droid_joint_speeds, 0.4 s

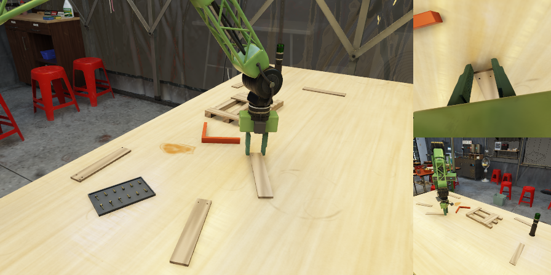R joints -8 62 82 0 36 111, 991 130 11, -1 0 -100, 97 -23 -1, 38. Torso joints 688. Base. Camera 644 -669 506, 21 87 -45, 97 -23 0

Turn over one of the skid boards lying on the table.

[0.00, 0.01, 0.00, 0.00, -0.01, 0.00, 0.67, 0.000, 0.000, 0.000, 0.000]
